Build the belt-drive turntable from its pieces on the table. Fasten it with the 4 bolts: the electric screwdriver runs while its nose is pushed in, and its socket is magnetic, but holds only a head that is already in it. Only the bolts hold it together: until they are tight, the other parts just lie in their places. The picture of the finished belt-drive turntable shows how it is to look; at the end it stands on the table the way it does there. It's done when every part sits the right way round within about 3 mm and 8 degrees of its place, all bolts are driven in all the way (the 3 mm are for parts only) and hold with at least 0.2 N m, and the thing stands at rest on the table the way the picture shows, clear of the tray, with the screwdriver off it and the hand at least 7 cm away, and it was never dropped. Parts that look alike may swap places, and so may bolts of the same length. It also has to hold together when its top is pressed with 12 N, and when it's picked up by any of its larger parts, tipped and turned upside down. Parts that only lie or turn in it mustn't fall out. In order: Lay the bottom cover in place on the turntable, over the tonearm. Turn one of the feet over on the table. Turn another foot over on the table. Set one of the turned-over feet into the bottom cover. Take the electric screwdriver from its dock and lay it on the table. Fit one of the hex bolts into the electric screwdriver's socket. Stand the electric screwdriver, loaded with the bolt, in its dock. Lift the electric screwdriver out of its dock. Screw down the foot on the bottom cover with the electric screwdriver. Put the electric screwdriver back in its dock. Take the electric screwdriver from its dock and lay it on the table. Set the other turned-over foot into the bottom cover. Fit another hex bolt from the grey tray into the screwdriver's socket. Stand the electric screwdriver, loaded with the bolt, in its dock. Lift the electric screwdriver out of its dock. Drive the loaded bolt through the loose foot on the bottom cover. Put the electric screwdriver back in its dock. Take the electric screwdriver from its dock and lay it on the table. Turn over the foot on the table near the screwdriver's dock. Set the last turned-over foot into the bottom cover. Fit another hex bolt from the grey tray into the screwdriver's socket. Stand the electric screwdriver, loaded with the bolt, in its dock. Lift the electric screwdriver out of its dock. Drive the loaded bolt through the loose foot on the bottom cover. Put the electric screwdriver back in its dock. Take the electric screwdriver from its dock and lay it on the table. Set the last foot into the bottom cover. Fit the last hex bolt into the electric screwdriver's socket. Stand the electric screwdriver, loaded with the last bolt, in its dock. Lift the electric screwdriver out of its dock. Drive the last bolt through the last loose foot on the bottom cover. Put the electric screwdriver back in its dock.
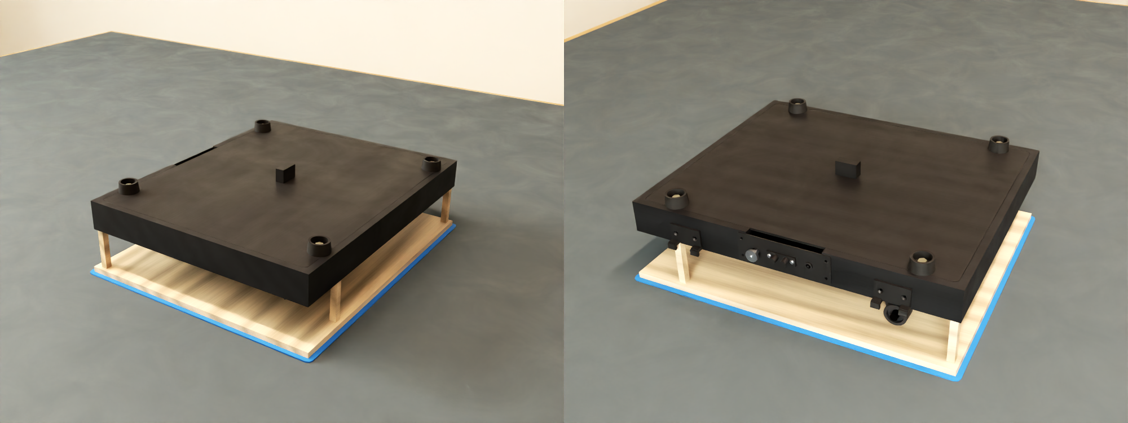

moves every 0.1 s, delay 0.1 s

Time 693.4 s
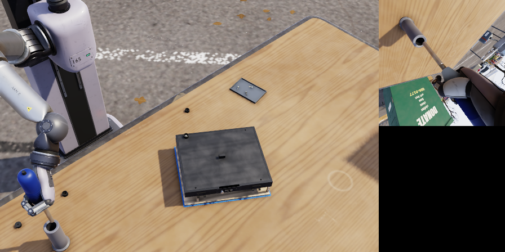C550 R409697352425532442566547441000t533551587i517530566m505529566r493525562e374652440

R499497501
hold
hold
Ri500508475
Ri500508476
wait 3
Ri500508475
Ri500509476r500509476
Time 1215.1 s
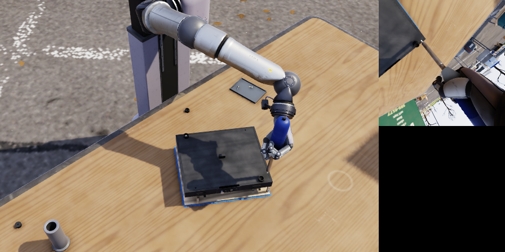C550 R552703396425530441566544439000t531551587i517531568m505530567r492527563e507665476

Ri499506475
Ri499506476m500505475
Ri499506475m500505474
Rt497511494i499506476m500505475
Ri499506475
Ri499506476
Ri499506475
Ri499506476m501505475
Ri499506475r500508475
Ri499506476
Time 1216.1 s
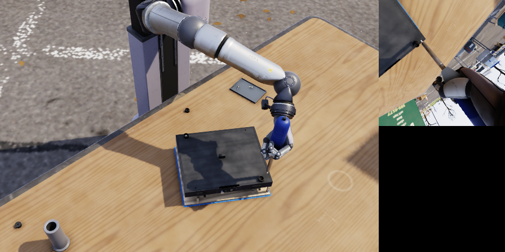C550 R552703396425530441566544439000t531550588i517531568m504530567r492527563e507665476

Ri499506475
Ri499506476
Ri499506475
Ri499506476
Ri499506475
Ri499506476r501508475
Ri499506475 B500499500
Ri499506476 B499494500
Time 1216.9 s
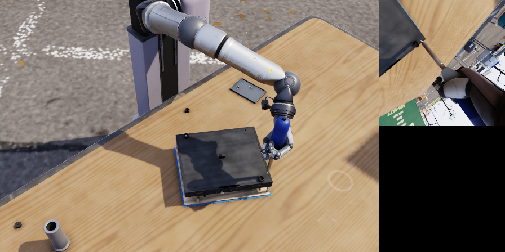C550 R552703396425530441566544439000t531550588i517531568m504530567r493527563e507665476

Ri499506475 B499486500
B498484500
B499490500
Rr500508475
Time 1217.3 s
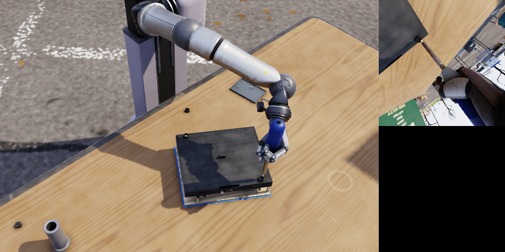C550 R546704393425530441566544439000t531550588i517531568m504530567r493527563e502665473

hold
hold
hold
hold
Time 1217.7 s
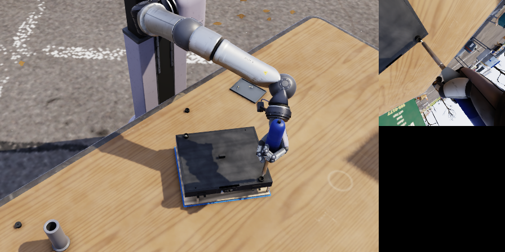C550 R548703394425530441566544439000t531550588i517531568m504530567r493527563e503665473

hold
hold
hold
Ri500506476
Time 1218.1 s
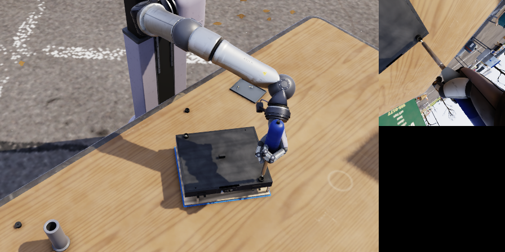C550 R548703394425530441566544439000t531550588i517531568m504530567r493527563e503665473

Ri500506475
Ri500506476r499508475
Ri499506475
Ri499506476
Ri499506475
Ri499506476
